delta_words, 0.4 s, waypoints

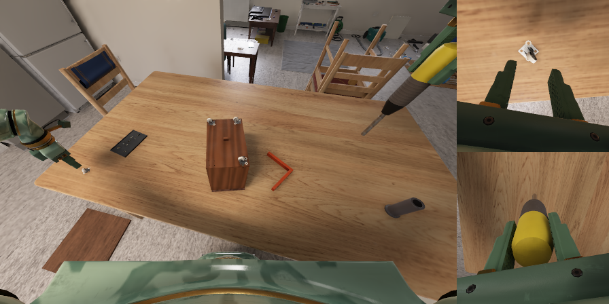R 388 146 300, -9 100 -1, -13 0 99, 37. L -615 512 321, 0 100 -1, 84 0 -55, 39. Base. Head 0 54. Camera 587, 0 81 59, 100 0 0

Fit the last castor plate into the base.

R up 2 tipaway 0 close 37 L left 5 down 14 near 2 tipaway 0 B500500500 E500499
